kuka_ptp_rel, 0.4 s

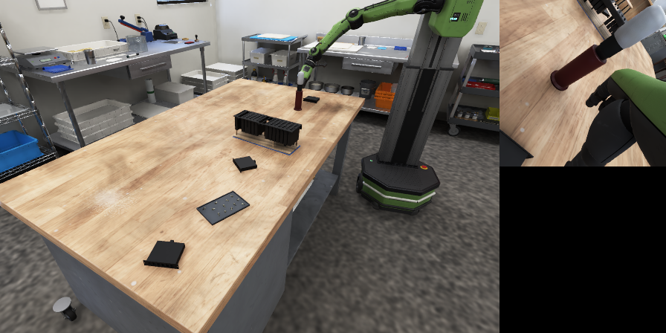R joints -46 71 49 20 71, 200 -747 84, -3 -26 -96, 98 -21 3, 68, tips 15 -9 124, 15 103 125, 6 44 74, -10 40 66. Torso joints 774. Base. Camera 1932 -581 606, -81 -23 -54, -27 96 0

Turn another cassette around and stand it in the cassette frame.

PTP_REL {A1 -7.56, A2 -0.04, A3 2.66, A4 13.25, A5 9.79}
